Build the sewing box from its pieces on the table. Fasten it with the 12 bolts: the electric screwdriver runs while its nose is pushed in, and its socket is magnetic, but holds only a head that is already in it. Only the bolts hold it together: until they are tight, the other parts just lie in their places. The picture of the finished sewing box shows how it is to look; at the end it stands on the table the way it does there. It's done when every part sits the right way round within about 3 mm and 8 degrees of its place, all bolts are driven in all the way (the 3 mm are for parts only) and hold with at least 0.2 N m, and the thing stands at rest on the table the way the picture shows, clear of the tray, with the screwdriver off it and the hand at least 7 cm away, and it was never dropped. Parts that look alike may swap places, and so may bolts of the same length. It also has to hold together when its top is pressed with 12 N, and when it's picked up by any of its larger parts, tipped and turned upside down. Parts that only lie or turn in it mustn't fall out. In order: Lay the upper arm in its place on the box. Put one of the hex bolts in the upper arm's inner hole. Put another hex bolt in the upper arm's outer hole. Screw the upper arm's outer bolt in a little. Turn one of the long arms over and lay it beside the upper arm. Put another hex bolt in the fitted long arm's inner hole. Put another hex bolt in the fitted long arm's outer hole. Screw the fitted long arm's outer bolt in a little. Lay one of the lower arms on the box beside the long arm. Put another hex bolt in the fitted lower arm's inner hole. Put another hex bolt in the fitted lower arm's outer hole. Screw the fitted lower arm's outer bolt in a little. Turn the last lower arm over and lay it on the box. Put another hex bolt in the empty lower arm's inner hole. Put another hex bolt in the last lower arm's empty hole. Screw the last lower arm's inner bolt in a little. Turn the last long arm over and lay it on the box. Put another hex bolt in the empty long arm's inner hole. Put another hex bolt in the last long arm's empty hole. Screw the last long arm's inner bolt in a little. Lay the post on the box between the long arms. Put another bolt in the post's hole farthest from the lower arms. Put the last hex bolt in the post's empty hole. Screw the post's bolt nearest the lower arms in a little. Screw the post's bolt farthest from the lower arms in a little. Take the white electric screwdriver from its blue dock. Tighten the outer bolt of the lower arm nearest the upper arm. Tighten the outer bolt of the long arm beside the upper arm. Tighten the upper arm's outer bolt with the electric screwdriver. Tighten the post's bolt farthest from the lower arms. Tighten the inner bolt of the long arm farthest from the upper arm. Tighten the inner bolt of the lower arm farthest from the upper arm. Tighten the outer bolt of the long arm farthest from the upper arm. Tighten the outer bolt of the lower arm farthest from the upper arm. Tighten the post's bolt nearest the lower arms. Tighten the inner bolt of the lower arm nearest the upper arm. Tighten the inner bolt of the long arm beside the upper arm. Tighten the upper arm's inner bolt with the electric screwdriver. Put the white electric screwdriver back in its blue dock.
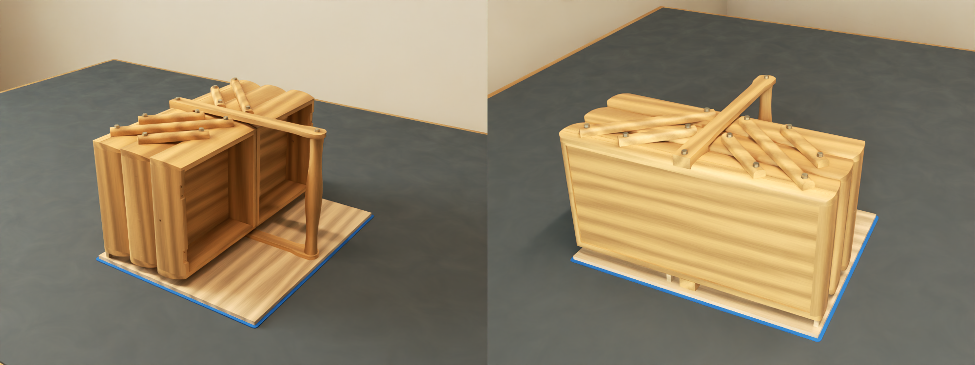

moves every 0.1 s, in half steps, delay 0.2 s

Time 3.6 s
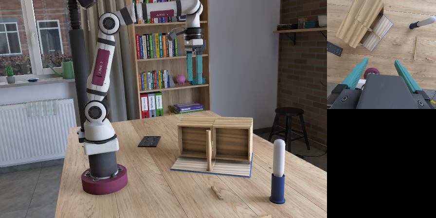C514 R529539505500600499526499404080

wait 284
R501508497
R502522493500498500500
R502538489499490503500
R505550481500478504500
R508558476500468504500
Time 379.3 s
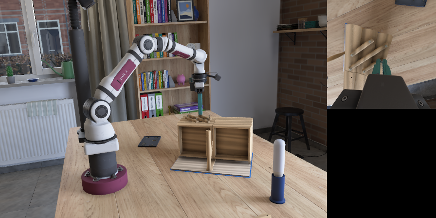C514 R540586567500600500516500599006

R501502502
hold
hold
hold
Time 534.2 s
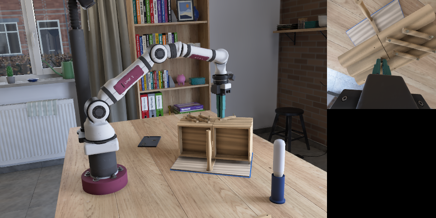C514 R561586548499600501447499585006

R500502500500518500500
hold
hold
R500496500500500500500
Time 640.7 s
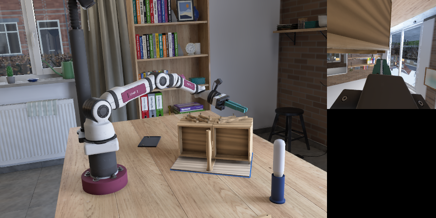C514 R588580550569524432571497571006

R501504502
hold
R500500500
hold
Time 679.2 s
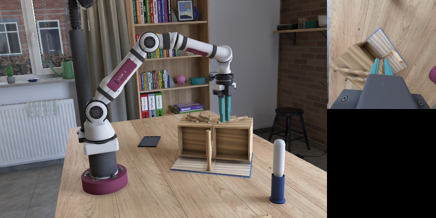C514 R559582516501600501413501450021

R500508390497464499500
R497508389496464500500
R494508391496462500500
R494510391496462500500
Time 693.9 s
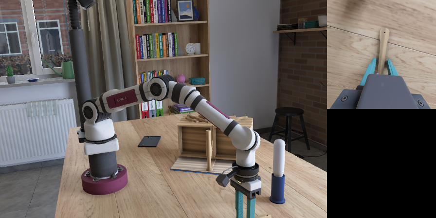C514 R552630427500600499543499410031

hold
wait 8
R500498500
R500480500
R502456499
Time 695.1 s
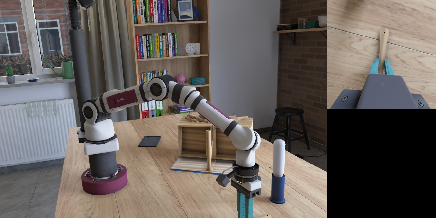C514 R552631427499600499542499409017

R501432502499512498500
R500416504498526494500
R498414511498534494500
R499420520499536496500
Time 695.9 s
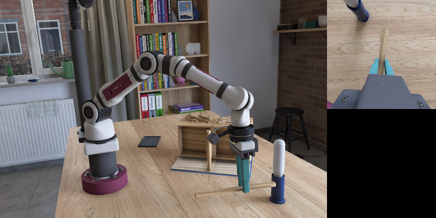C514 R553603432505600496511495401017

R506456560506538498500
R510458563505538496500
R507462568504538499500
R504466571504538499500
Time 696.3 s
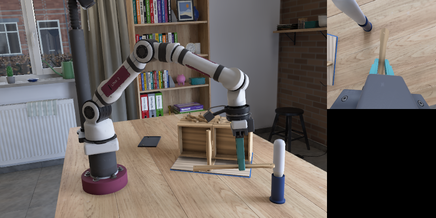C514 R554594442506600495487496401017

R501470575504538499500
R501472575506538498500
R500474577506538500500
R498476578506538500500
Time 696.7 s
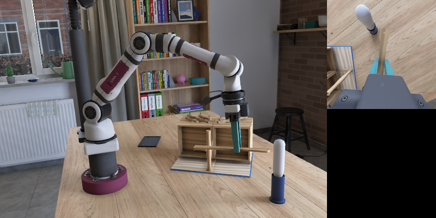C514 R555586458507600495456498410017

R499476580506538500500
R501476579506538500500
R497482581506538500500
R494488584504538500500
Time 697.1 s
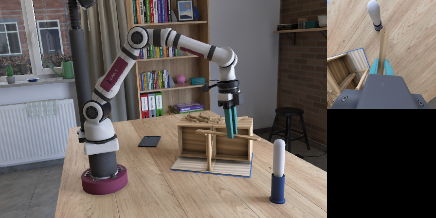C514 R555581472507600496436501423017

R494492584505538502500
R495492586505538502500
R494494584506536500500
R491496581504536500500
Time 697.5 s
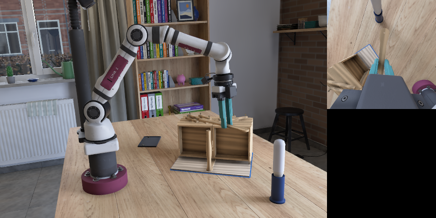C514 R554578489505600497417503444017

R489496577505538502500
R491496576505538502500
R492500572505538502500
R489504566503538503500
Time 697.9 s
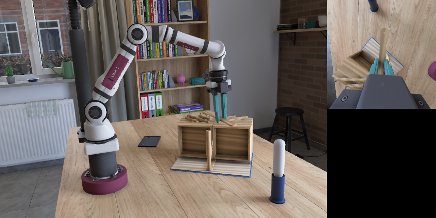C514 R553576508504600498404503472017

R490506562503538503500
R489508560501536502500
R489512554501536502500
R490514547501536504500
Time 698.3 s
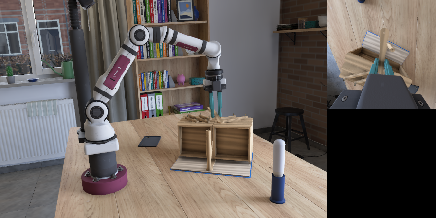C514 R550577522502600498400502500017

R494516534501534504500
R497516520499528503500
R498518511501518502500
R498520505501510502500
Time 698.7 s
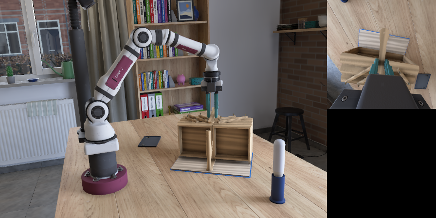C514 R549580530499600498403500523017

R498514501500504500500
R500504500
hold
hold
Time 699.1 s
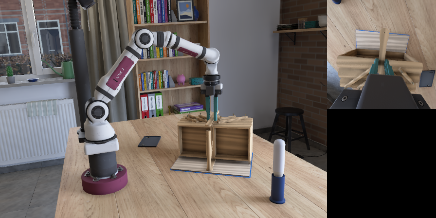C514 R548584532498600497405499532017

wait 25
R500504500
R502514499
R503520501
R501520502
R501514504
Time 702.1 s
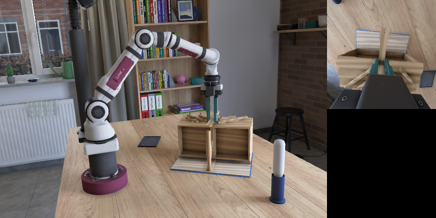C514 R549585532498600497405499532017

R501508504
R501504502
R498502501
R498502501500500500514
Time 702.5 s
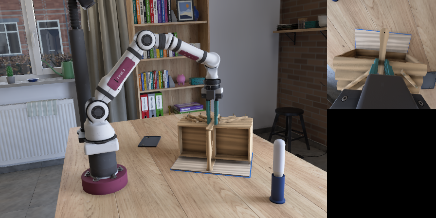C514 R549588532498600497405499532017

R500500500500500500509
hold
hold
hold
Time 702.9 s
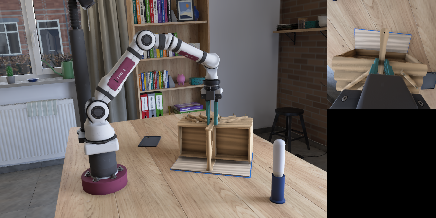C514 R549588532498600497405499532017

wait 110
R500498500
R500494500
R499480498501498497500
R496464501502496495500
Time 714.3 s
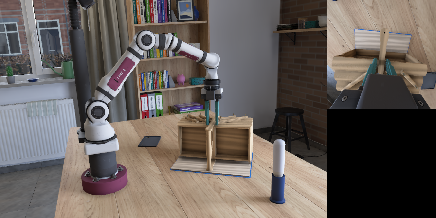C514 R549588532498600497405499532026

R482458520503486490500
R465458542502474489500
R452466559502468489500
R443476569503464490505
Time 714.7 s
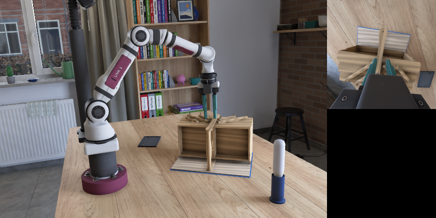C514 R546581535504600499403504525026

R437486576503462492500
R434494577502462495500
R430500573503462497497
R425504566504462499500
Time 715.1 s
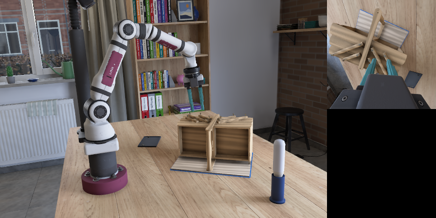C514 R534576550512599502401512499031

R425508566504460499500
R424510569502460499500
R421514567502462499500
R420516564502462499500
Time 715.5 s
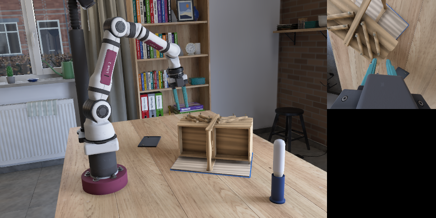C514 R519577564513599507405515471028

R421522561502460499500
R421526561501460502500
R417532558499460503500
R416538554499462503500
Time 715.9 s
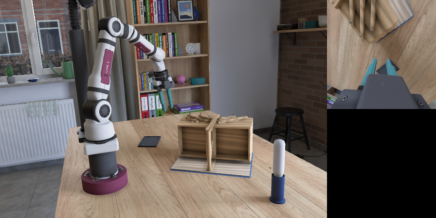C514 R505580576513599510415516449028

R417546552499462503500
R422554548497462503500
R427562544495464504500
R431570538491466506500
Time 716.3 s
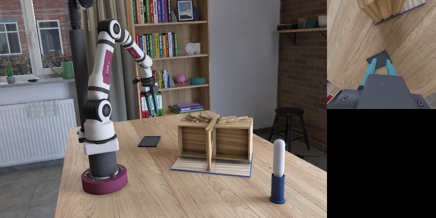C514 R485589589509599511435515425028

R441586530490472506500
R452600521490478506500
R472598511490484506500
R490588506491490506500
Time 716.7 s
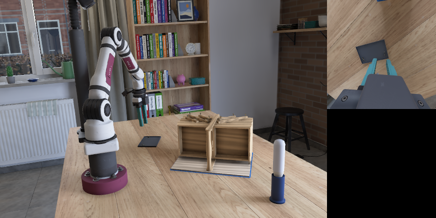C514 R472605596505600505453507412028

R497570503493494505500
R498552501
R499530498
R500512500500500500500
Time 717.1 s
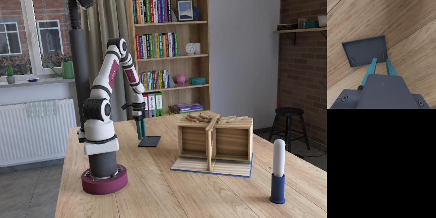C514 R470621597501600499459500409028

hold
R500500500
hold
hold
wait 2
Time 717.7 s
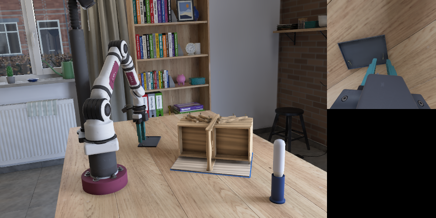C514 R470625597501600499459499409028

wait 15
R500500500500500500484
R499506498
R498516494501502502500
R496518495
R497512497501502502500
R497508497
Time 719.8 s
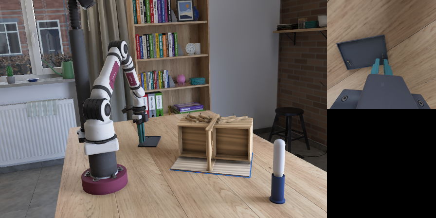C514 R469626597501600499459499409012

R497506497
R498504501
R500502506
R504500509
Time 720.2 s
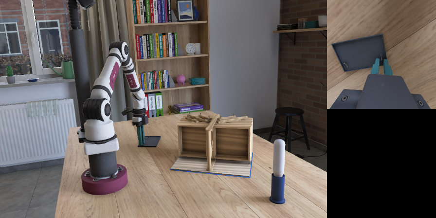C514 R469628596500600499458499409012

R504500509
R504500505
R503500503
R503498501
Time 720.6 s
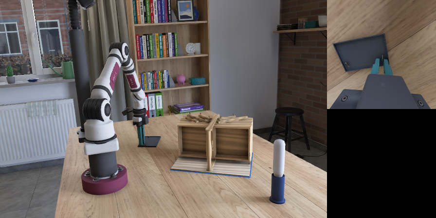C514 R469629598500600499458499409012

R499494498500500500506
R499488498
R502486499499500498500
R502486499499500496500
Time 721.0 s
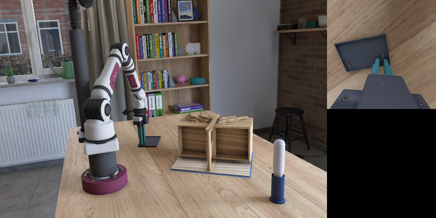C514 R469628598500600499458499409012

R499488498
R499494496
R499498498
hold
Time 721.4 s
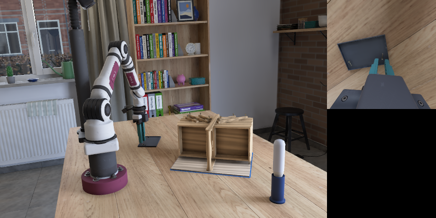C514 R470625598501600499458499409018

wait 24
R500502500500500500493
R500510500
R500518500
R500520500
